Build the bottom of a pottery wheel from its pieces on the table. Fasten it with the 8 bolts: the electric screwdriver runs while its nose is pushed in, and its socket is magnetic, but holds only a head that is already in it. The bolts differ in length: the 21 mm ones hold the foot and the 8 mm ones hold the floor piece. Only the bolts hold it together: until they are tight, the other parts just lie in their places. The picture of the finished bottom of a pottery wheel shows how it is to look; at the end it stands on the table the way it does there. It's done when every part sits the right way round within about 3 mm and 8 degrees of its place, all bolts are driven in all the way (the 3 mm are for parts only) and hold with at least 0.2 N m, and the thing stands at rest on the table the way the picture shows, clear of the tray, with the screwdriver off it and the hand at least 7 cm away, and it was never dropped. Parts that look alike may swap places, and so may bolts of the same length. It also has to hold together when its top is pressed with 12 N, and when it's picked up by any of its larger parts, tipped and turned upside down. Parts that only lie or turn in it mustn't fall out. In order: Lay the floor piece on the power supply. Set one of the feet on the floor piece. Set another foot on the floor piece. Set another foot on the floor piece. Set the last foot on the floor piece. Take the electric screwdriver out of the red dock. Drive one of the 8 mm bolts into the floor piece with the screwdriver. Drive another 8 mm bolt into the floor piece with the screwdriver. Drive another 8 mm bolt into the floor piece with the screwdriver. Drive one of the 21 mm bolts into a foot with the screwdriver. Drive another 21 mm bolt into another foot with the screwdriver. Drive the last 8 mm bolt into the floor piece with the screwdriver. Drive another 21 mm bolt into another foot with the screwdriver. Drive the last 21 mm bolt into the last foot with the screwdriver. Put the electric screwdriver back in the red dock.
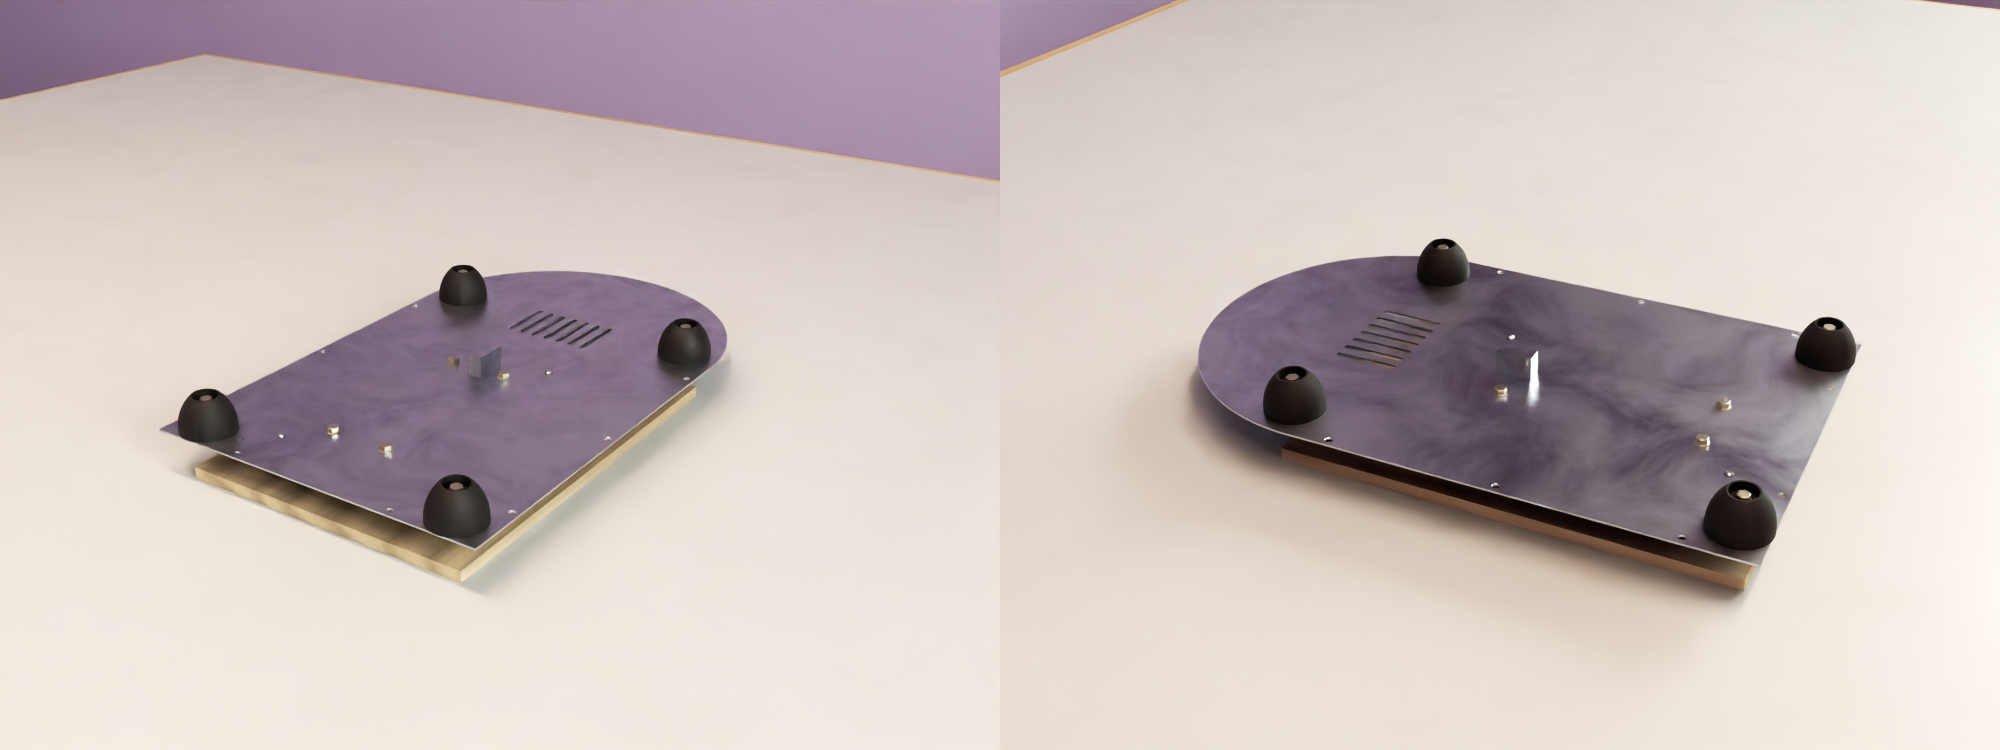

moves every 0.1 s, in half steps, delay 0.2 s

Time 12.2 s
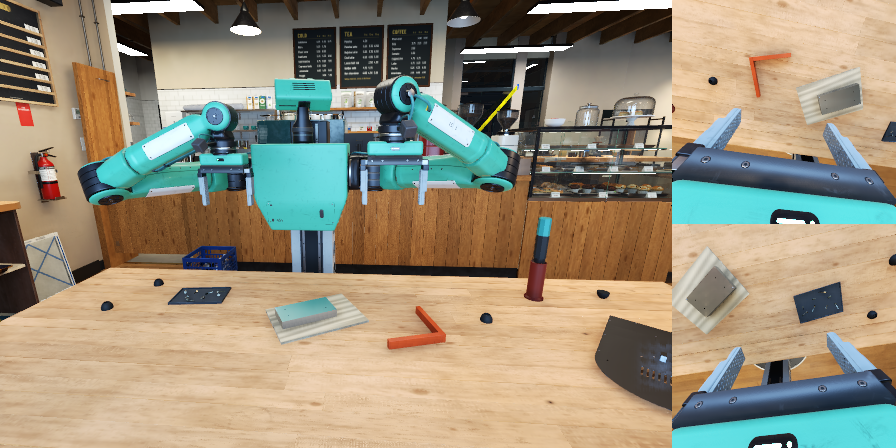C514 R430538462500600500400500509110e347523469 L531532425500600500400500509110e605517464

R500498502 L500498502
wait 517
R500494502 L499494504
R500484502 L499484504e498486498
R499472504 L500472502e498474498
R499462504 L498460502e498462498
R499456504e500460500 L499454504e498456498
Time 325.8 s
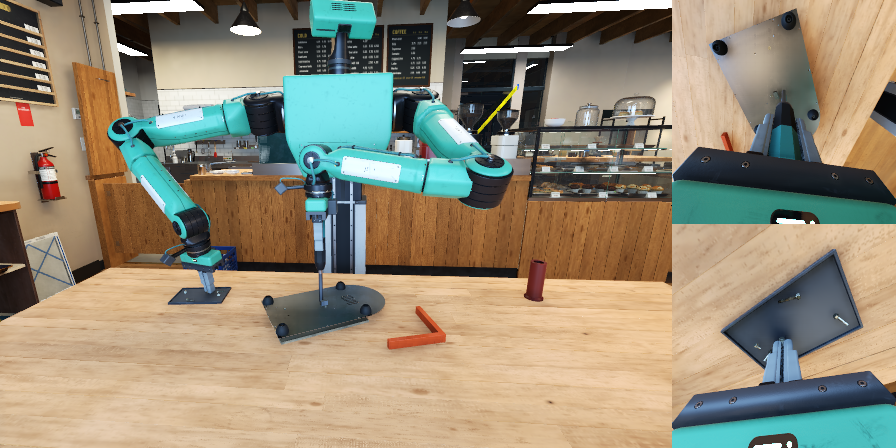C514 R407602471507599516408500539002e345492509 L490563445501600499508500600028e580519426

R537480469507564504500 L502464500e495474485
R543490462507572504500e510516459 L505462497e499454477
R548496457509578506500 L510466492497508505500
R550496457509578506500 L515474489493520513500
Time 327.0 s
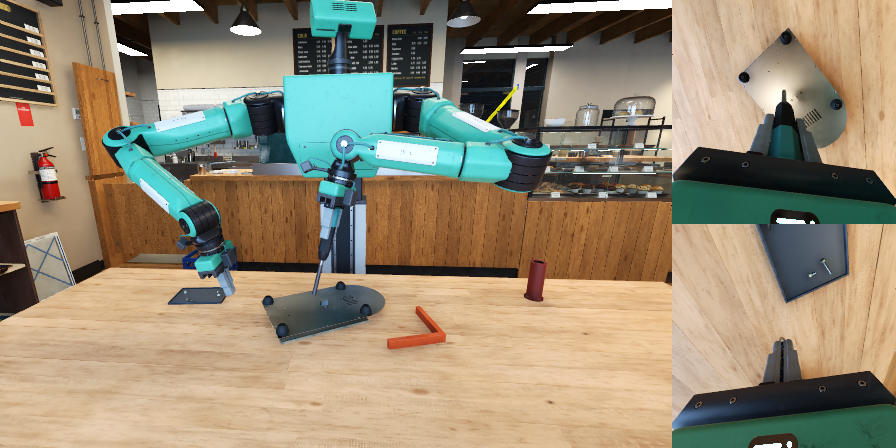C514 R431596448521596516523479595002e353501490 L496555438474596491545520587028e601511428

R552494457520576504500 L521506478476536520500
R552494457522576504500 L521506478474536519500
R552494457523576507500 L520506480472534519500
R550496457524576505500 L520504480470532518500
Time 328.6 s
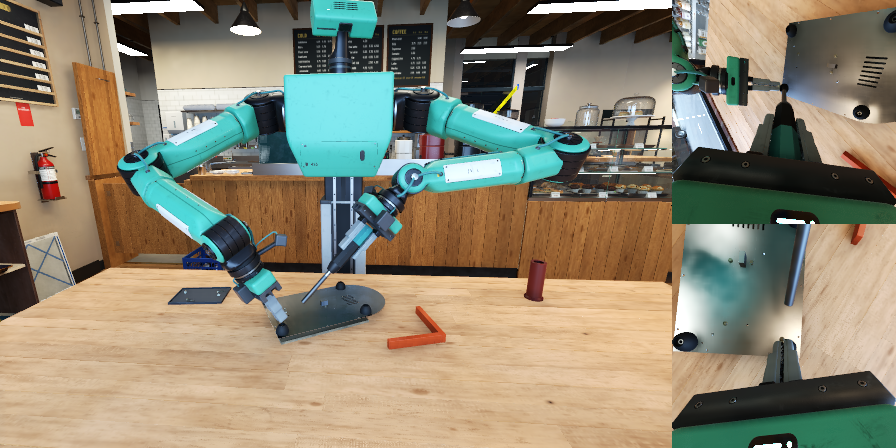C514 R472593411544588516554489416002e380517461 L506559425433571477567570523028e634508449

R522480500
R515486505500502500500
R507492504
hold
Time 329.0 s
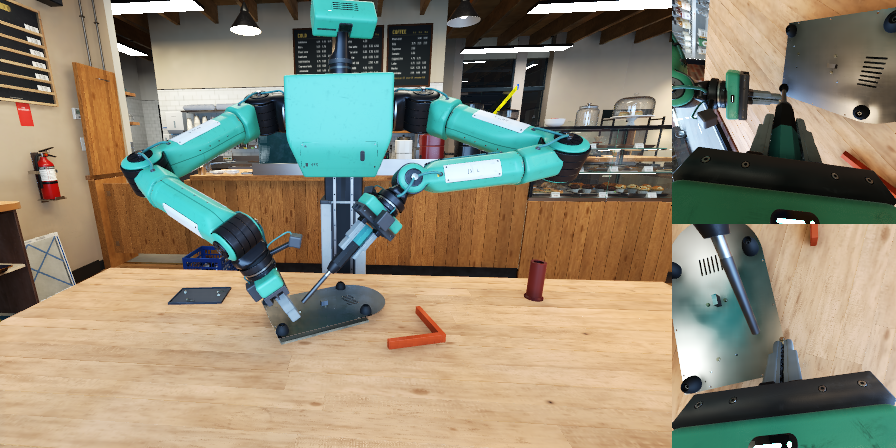C514 R479589408546588516533500406002e384516456 L506559425433571477567571523028e634508449

hold
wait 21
R499498504
R498500508
R495500515
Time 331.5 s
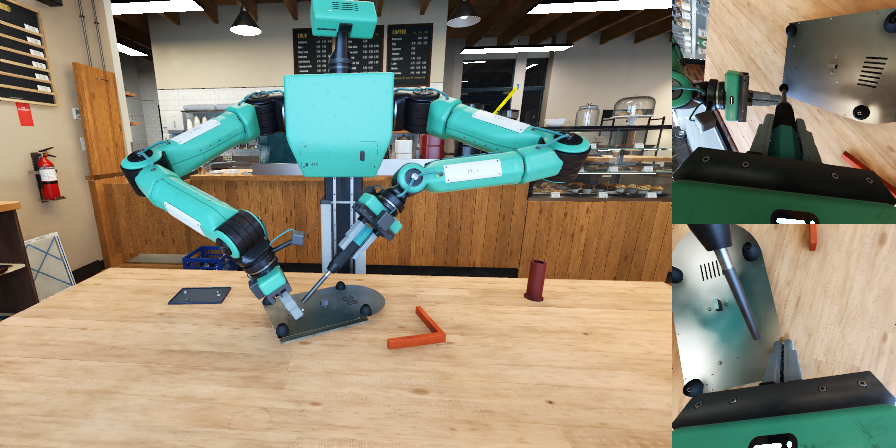C514 R480589408546587515532499405002e384516456 L506559425433571477567570523028e634508449

R496500522
R494500527
R494502529
R493502525
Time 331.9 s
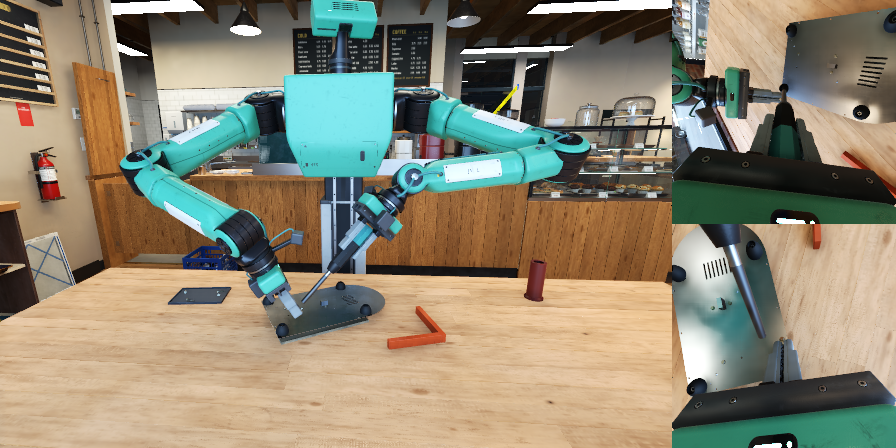C514 R479589411546588515532499405002e383516457 L506559425433571477567571523028e634508449

R496500520
R498500512
R499498506
hold
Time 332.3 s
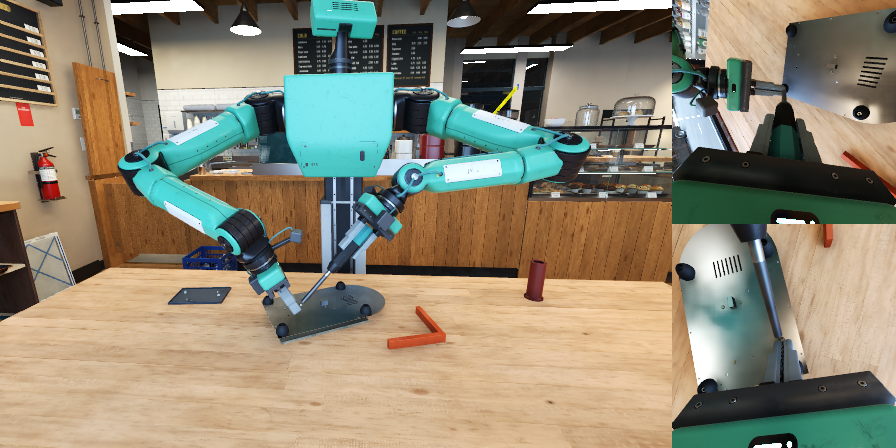C514 R478590415546587515532499405002e380516460 L506559425433571477567570523028e634508449

hold
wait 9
R502496502
R504494503
R504492503
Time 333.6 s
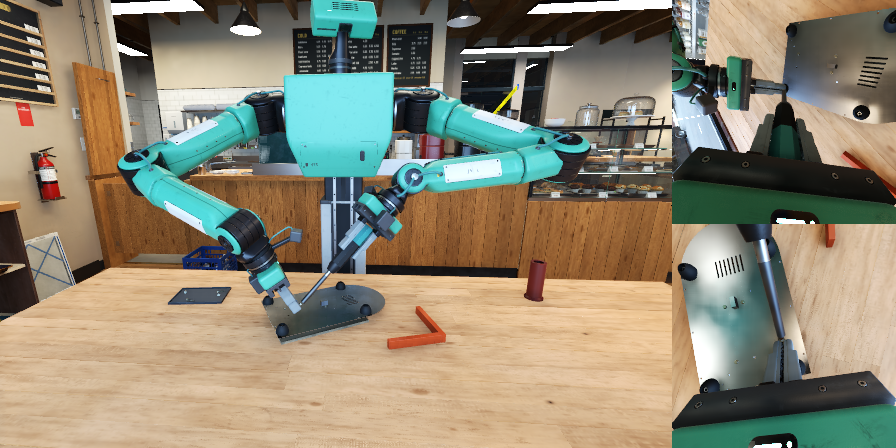C514 R478590416546587515532499405002e380516460 L506559425433571477567570523028e634508449

R504494503
R503494505
R505494505
R500498502
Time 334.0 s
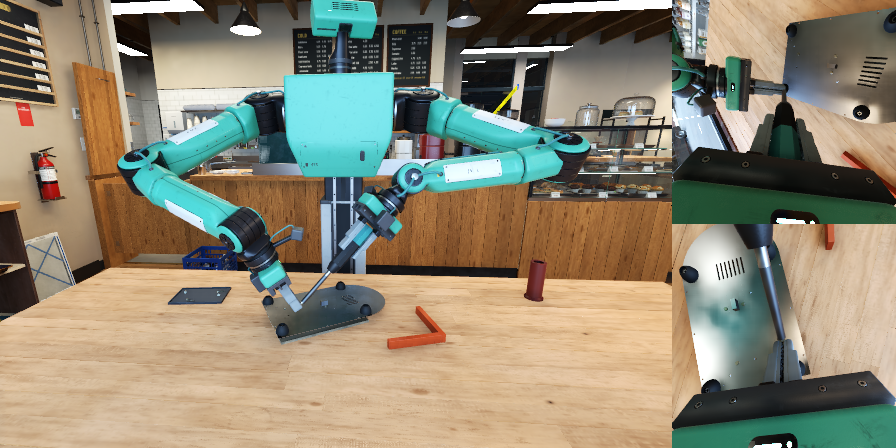C514 R479589416546588515532500405002e380516460 L506559425433571477567570523028e634508449

L500498502
hold
hold
hold
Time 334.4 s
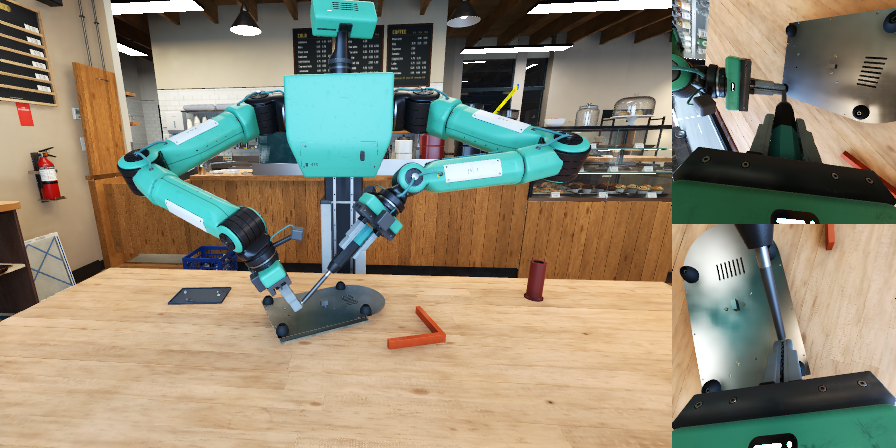C514 R479589416546587515532499405002e380516460 L506559425433571477567570523028e634508449

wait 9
R502498502
L498496502
L496496501
hold
L498498502
hold
L500500502504496503500
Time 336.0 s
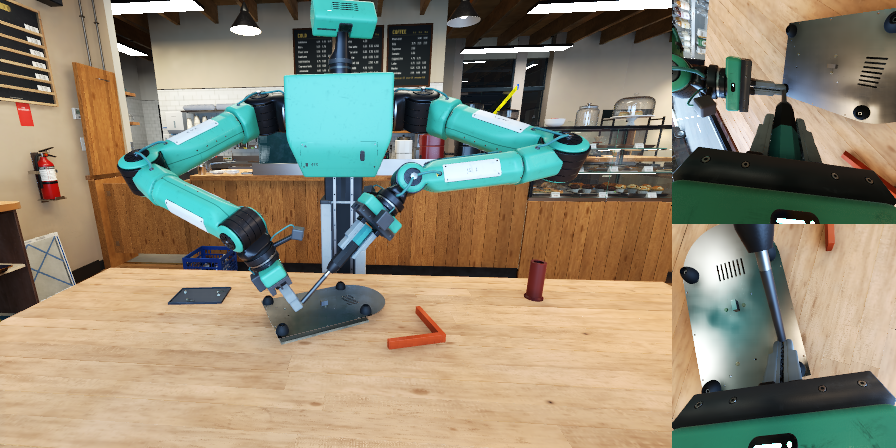C514 R479589416546587515532499405002e380516460 L506559425434571477567570523028e634508448

L500500502519478508500
L498500502538460514500
L498498502548448516500
L500498502550446516500
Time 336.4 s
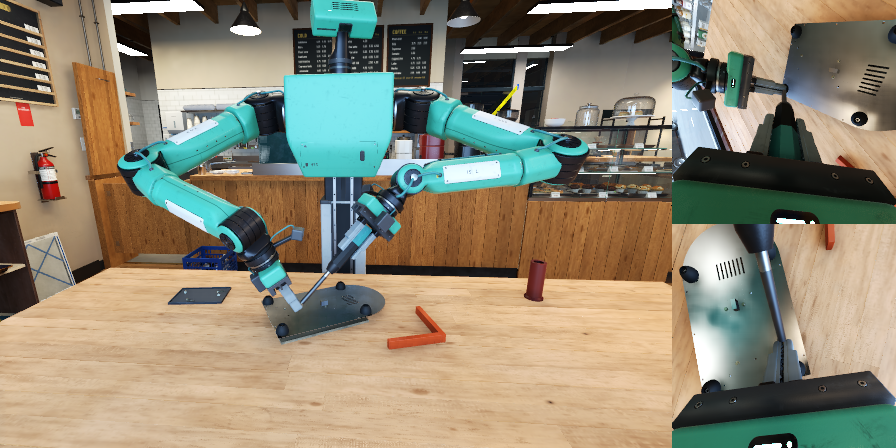C514 R479589416546588515532500405002e380516460 L506560425433571477562570536028e634510449

L500498502550446516500
L498500502550446516500
L498498502550446516500
L498498502549446518500
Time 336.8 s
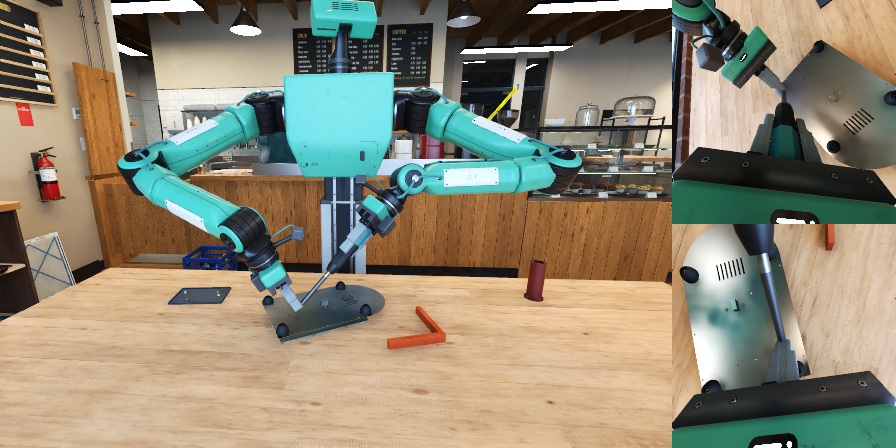C514 R479589416546588515532500405000e380516460 L506560425434572478532553578028e634516453

L500498502549446518500
L498500502546452515500
L500498502521478506500
L500498502496504499500
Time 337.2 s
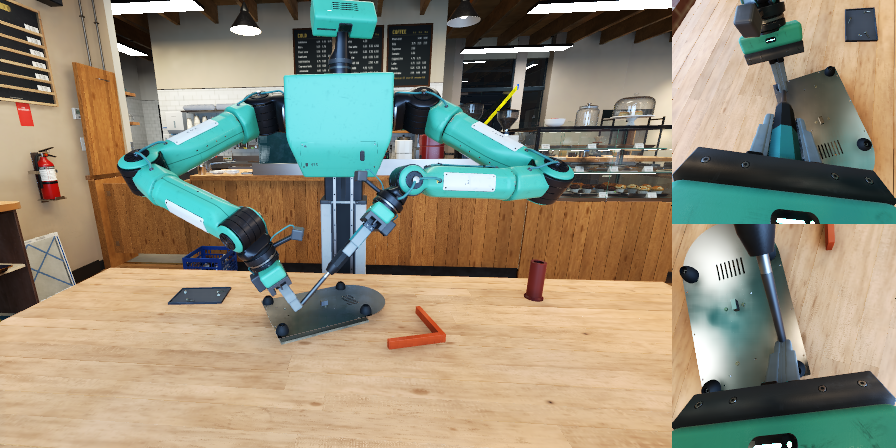C514 R479589416546588515532500405000e380516460 L506560425434572478492523597028e633523457

L498500502488512498500
hold
hold
hold
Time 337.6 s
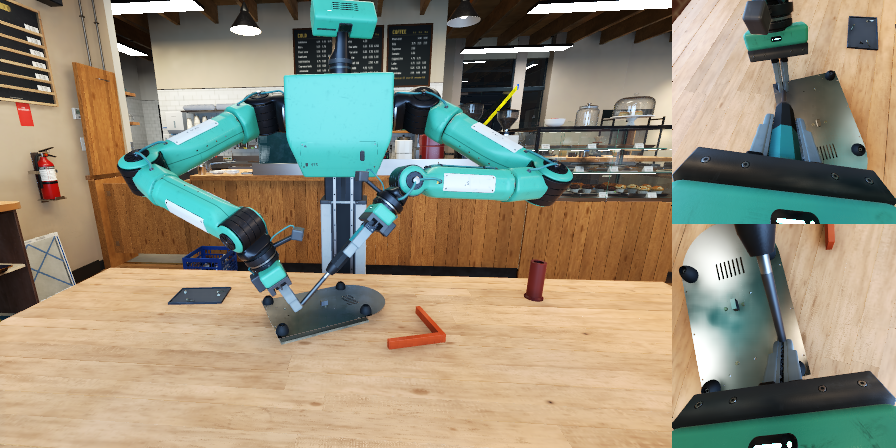C514 R479589416546588515532499405002e380516460 L505560425434572478491521597028e632524457

hold
hold
Le493524513
hold
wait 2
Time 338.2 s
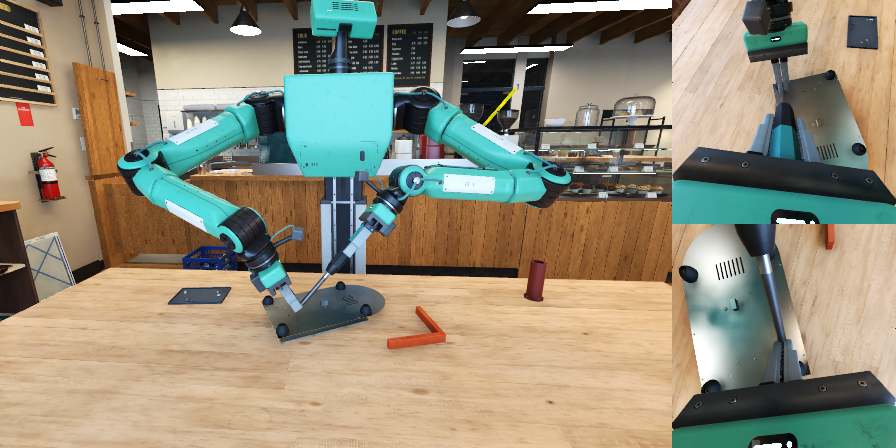C514 R479589416546588515532500405002e380516460 L505560425434572478491521597028e632527459

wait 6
R502498502500500500515
R502498502500500500512
hold
L499496504
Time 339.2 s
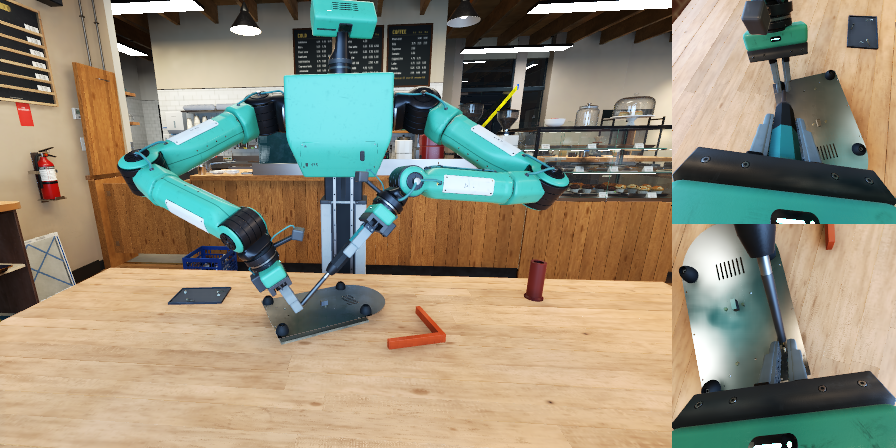C514 R479589416546588515532500405016e380516460 L505560425434572478491521597028e632527459

hold
hold
hold
hold
hold
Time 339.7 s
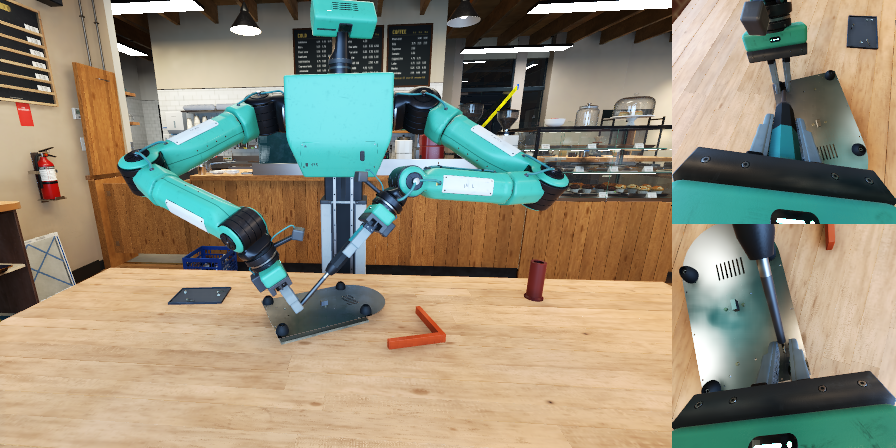C514 R479589416546588515532500405013e380516459 L505560425434572478491522597028e632527459

hold
hold
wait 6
R498502502 L502494502
R491504502498498498495 L505492503
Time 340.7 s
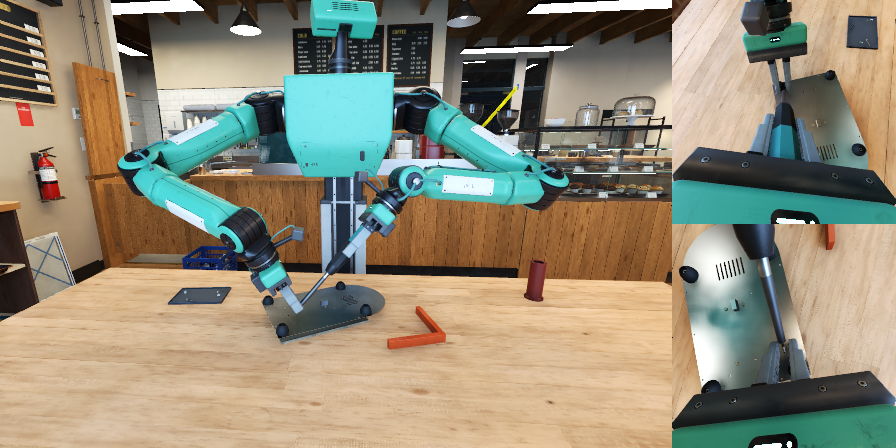C514 R479589416546588515532500405013e380516459 L505560425434572478491522597028e632527459

R480508508495490497500 L509488506
R470508516489476496500 L511486506
R457504530479456494500 L515480507
R446500542469440490500 L521476508
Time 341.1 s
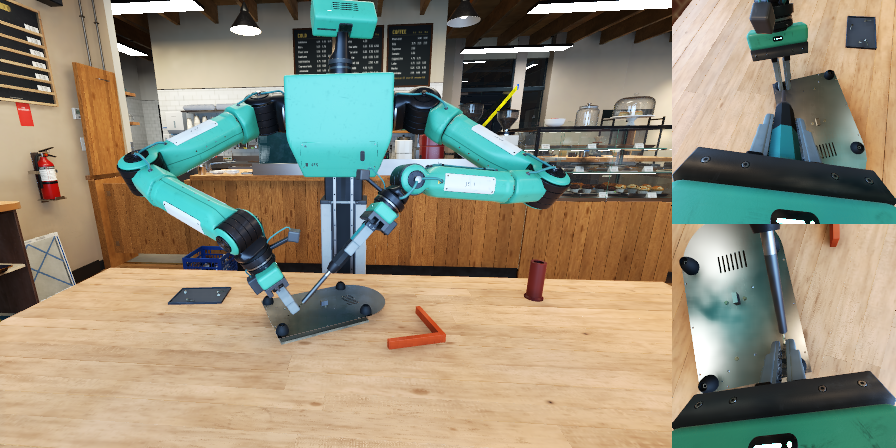C514 R476590417546587515537497407007e379516461 L506559426434572479492521597028e633526459

R441498547464430488500 L520470512498500498500
R443498550464428488500 L518470512502502490500
R445498548466428489500 L518474510507502475500
R446500546466428487500 L519478508510504459500
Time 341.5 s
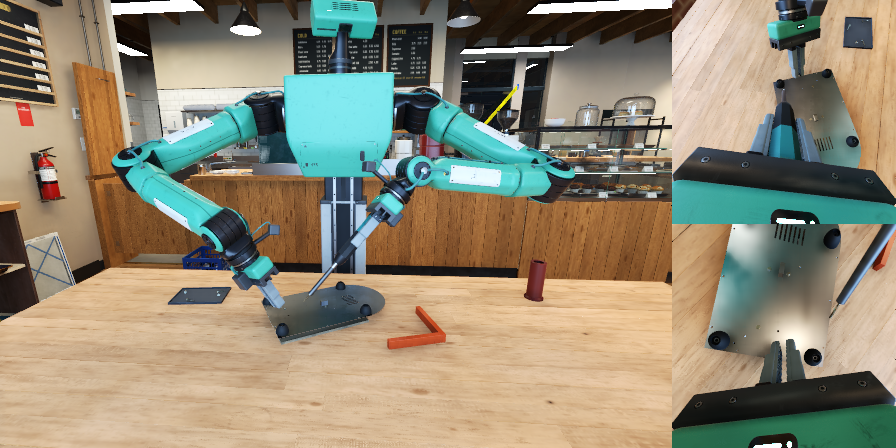C514 R465591425545588516571475434007e371514469 L510554427435573478492522597028e636523460

R444500544466430487500 L516478509512504451500
R444500546466430487500 L514476511514506450500
R445500548466428487500e464476546 L516476511514506450500
R445500550466428487500 L518480512514506452500
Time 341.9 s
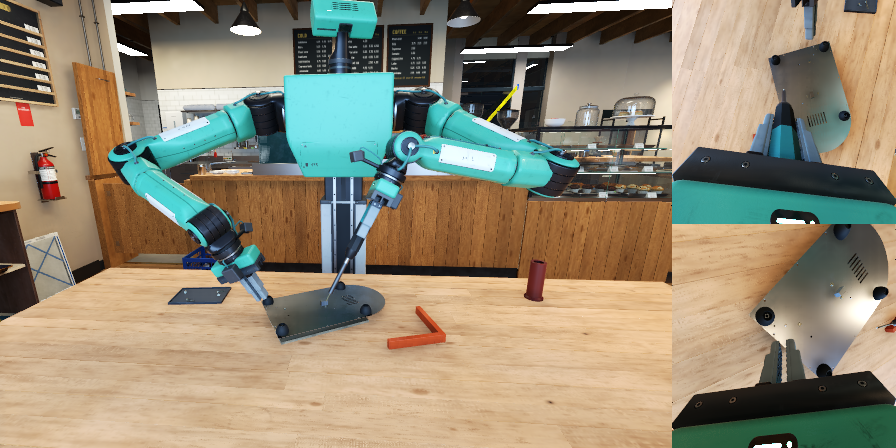C514 R454591434544588517589458485007e362511479 L514550429458590486500515599028e630517449

R443498550466428487500 L518486510514506450500
R441496549466428485500 L516494509514506454500
R443498548466428485500 L511506506508502471500
R445500548466430485500 L505518505
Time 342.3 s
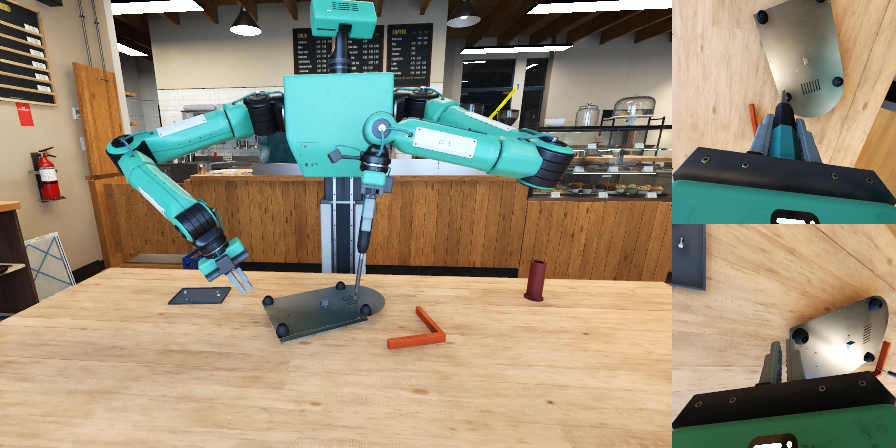C514 R442591444544588518578453541007e355506489 L518547431492600497508503600028e615511435

R447498550466430487500 L505520505500500498500
R445496550466428487500 L504516503
R443498550466428485500 L502510502
R443500548468428485500 L501506504
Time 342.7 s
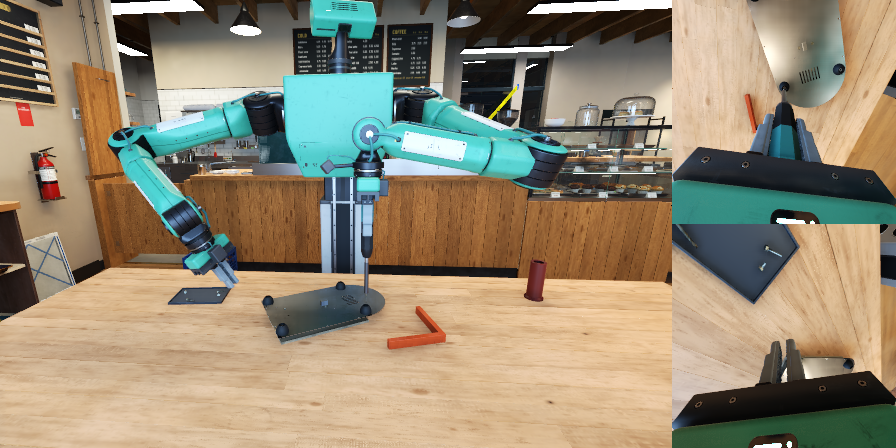C514 R430591454543588519541462583007e349501502 L519550431500600500508500600028e610510432

R443498548468428485500
R448496546468430485500 L502498502
R453498541472438486500
R460498535476446489500
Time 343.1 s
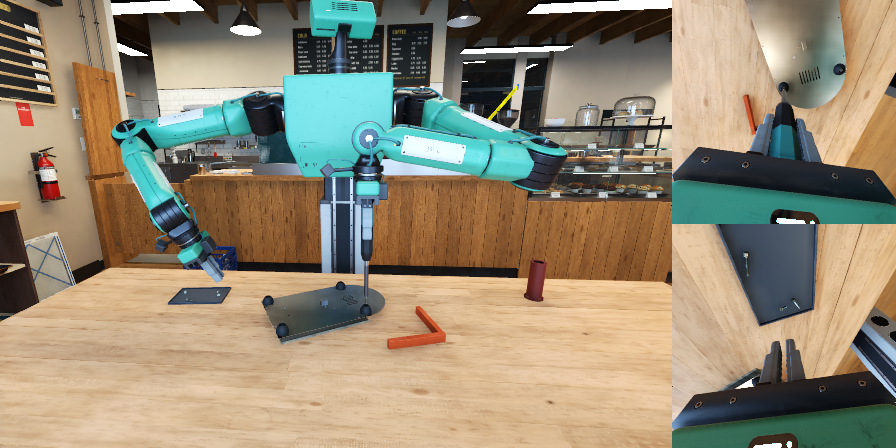C514 R416591465542588520484485598007e345493516 L518552431500600500508500600028e610511432

R472500525483462492500
R483500515491476496500
hold
R500498502498496500500
